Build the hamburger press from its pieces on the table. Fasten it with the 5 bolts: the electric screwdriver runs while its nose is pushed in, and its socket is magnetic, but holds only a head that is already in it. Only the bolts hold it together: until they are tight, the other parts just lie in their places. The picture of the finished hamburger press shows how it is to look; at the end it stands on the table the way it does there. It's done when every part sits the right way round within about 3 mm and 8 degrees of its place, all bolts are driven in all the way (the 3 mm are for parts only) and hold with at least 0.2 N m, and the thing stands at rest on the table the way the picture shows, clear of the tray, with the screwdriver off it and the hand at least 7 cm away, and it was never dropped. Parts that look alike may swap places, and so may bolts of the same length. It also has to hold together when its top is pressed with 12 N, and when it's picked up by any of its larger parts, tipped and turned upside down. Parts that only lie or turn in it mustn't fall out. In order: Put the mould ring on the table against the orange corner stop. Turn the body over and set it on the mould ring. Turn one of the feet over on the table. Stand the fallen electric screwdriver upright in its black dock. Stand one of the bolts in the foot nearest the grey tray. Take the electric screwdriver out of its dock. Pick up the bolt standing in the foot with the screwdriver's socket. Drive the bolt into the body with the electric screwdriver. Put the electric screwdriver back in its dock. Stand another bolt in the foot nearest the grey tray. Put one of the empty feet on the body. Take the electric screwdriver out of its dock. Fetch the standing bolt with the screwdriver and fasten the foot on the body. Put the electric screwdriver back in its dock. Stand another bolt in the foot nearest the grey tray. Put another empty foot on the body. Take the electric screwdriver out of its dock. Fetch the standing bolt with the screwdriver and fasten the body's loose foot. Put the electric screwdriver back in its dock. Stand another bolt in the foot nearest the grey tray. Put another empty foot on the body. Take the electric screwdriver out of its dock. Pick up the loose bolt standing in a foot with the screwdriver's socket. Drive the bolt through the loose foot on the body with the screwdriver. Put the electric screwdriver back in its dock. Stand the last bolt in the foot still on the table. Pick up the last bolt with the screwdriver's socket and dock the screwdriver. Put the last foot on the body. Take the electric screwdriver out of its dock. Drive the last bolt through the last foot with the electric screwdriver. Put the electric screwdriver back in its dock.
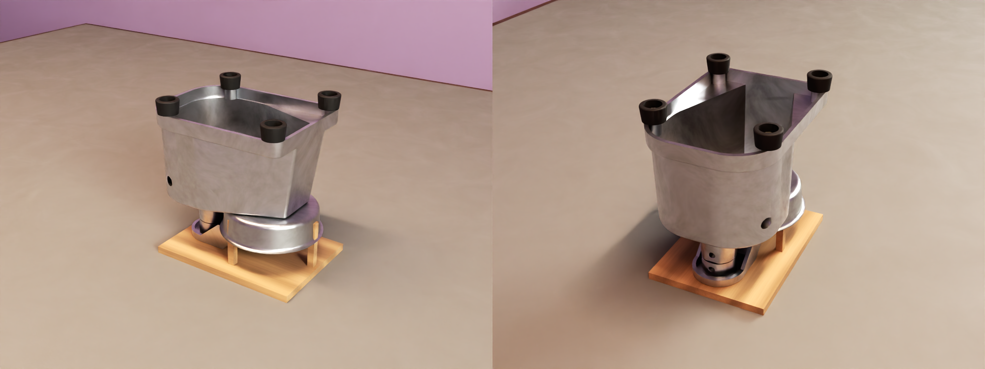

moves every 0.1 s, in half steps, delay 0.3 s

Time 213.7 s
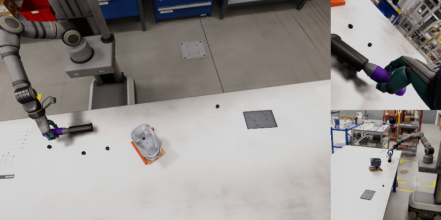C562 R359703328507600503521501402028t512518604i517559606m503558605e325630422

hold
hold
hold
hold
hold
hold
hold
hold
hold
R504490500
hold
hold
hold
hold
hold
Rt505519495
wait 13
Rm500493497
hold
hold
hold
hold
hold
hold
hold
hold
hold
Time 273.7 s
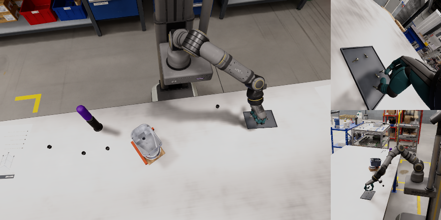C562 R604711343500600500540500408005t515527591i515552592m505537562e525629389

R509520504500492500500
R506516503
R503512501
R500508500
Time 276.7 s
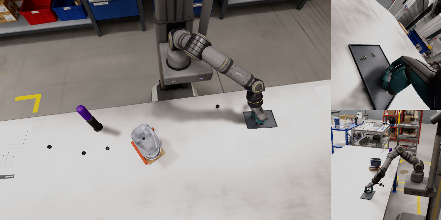C562 R607717344499600500545500411000t515535589i516546590m505537554e527633388

Ri501496498
Rt500504498
hold
hold
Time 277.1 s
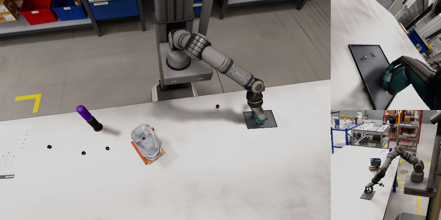C562 R606717344499600500545500411000t515535589i516546590m505538553e527632388

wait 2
Rt501503499e506494506
R497494499i500497499
R497486499t501502499
R496478497
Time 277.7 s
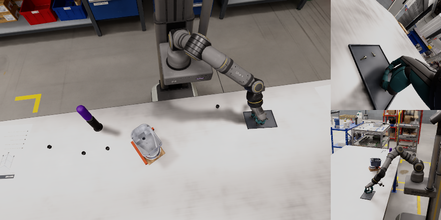C562 R607717344499600500545500411000t515535589i517546590m505538553e527632388

R494474497t500502499i500498499
R490474494m500500501
R488474495
R490478494
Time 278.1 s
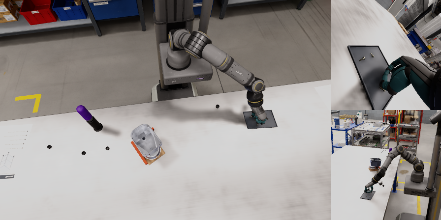C562 R606715343499600500545500411000t515534589i516546591m505538553e527631389

Rm500500501
hold
Rm500500501
hold
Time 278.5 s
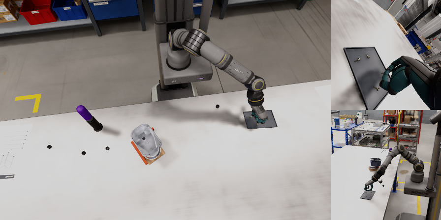C562 R605712343499600500545500411000t515534589i516546591m505538554e526629390

hold
Rm500500501
Rt500502500
hold
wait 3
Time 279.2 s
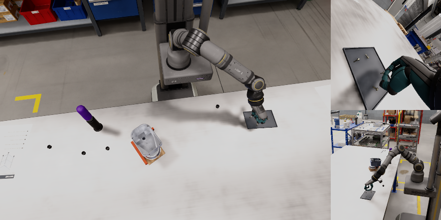C562 R605711343499600500545500411000t515534589i516546591m505537555e525629390

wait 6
Rt500502499
hold
hold
R496494502
R489478506500504500500
R479460511500510500500
R457454521500522500500
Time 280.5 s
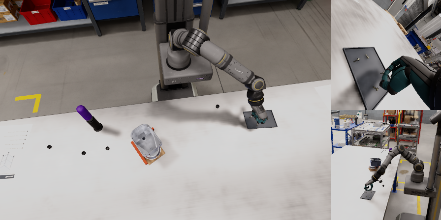C562 R605711343499600500545500411000t515535590i516546591m505537555e525629390

R439456531500532500500
R427466537500540500500
R423474539500544500500
R423484539501546502500e481458549
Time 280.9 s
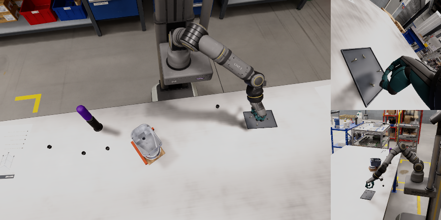C562 R601706345499600500539500408000t515535590i516546591m505537555e524625393

R423492539503546501500
R422496537503548501500
R424496536500548500500
R425498538500546500500
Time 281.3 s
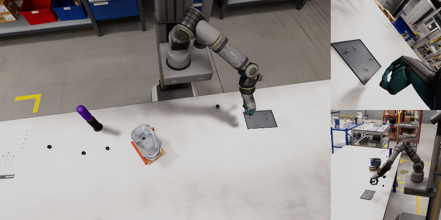C562 R589702351500600500516500401000t515535590i516546591m505537555e520616402

R423500542501546502500
R419506544501546502500
R419510544501546502500
R422520540500540500500
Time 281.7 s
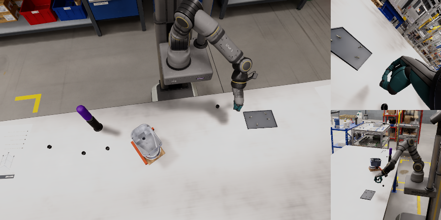C562 R577702357500600500491500400000t515535590i516546591m505537555e518611410

R429530536500534500500
R446540527503522501500
R466540516
R483530507
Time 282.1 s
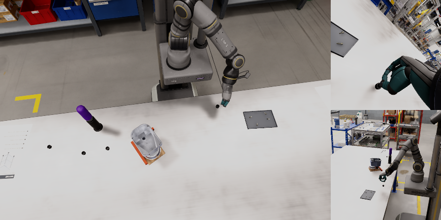C562 R565704364500600500468500405000t515535590i516546591m505537555e518607418

R492516502500502500500
hold
hold
hold
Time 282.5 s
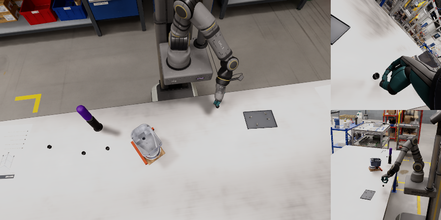C562 R559709367500600501461501408000t515535590i516546591m505537555e518607418

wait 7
R499500498
R500504496
R502508495
R504512491
R506516490
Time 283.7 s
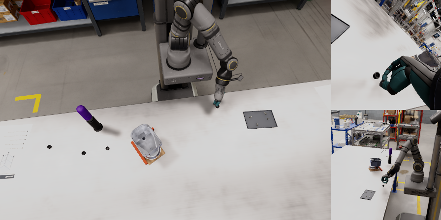C562 R559710367500600501460501408000t515535590i516546591m505537555e518608417

R506518490
R504516491
R503514494
R500512496
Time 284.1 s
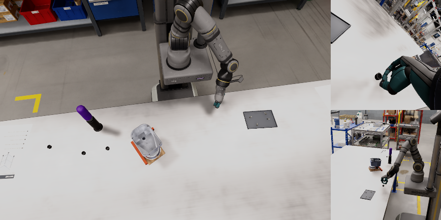C562 R560712366500600501460501408000t515535590i516546591m505537555e518609414

Re497508486
hold
hold
hold
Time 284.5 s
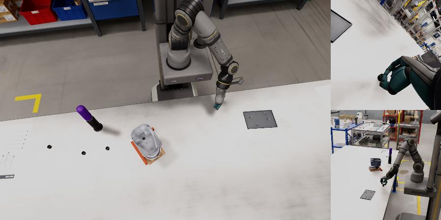C562 R561714365500600501460501408000t515535590i516546591m505537555e519611411

hold
hold
hold
R498498501
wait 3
R498500501
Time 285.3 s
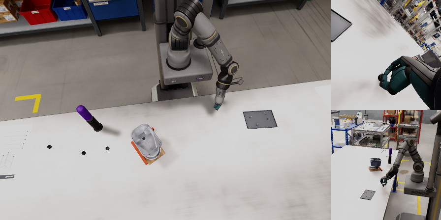C562 R561714365500600501460501408000t515535590i516546591m505537555e518611410

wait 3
Ri500498499
Rt500501500i500499500
Rt500499500i500501500
hold
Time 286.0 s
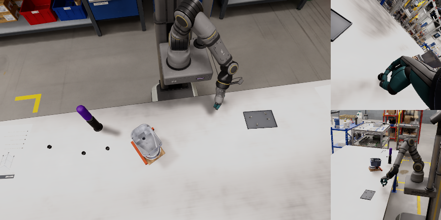C562 R561714365500600501460501408000t515535590i516546591m505537555e518611410

Rt500497500i500502500
Rt500493500i499506500m500500502
Rm500499504
Rt500495500m500500505
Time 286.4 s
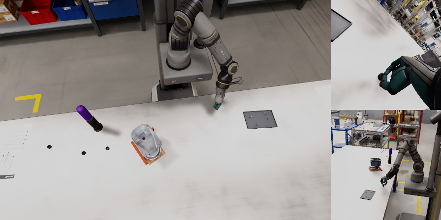C562 R561714365500600501460501408000t515534590i516547591m505537555e518611410

Ri500501501m500500504
Rm500500503
hold
R497498499
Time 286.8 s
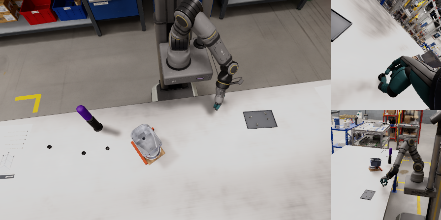C562 R561714365500600501460501408004t515528590i515552591m505537559e518611410

R494496501m500500501
R488496504
R482498505
R481500506
R480500504
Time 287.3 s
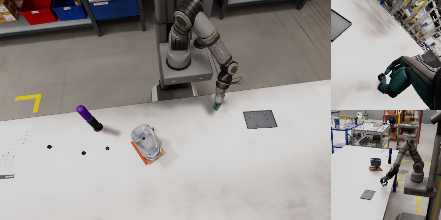C562 R560714366500600501460501408005t515527590i515552592m505537562e518611410

R484500504
hold
hold
hold
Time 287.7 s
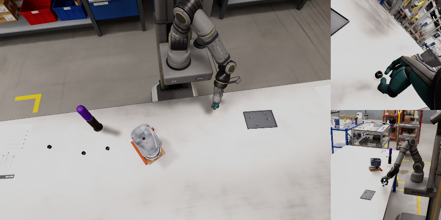C562 R558714367500600501460501408005t515527590i515552592m505537562e518610413

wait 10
Rt500503501i500496500
R500500500t500504501i500495500
R501500502i501495500
R504500500t500504500i501495500
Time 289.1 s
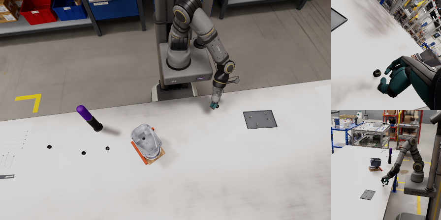C562 R557714367500600501460501408005t515527590i515552592m505537562e517609414

R506498499i501495500
R508498498t500504499i500495499
R507498496
R507498496t500504500
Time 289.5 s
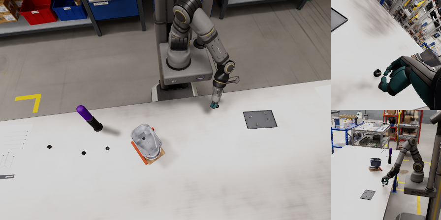C562 R557714367500600501460501408000t515531591i516547592m505537562e518609414

R508498493t500502498i501496498
R508498493t501510494i502489493m500500498
R507498496t503518487i504482486m500500497
R504492498t504522483i505480481
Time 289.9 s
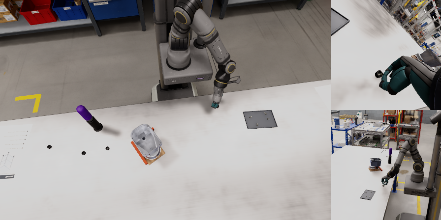C562 R558714367500600501460501408000t515534591i516543592m505537562e518610413

R500486500m500500497
R492482502i505481482m500500497
R488482504
R487484505i505481483m500500497
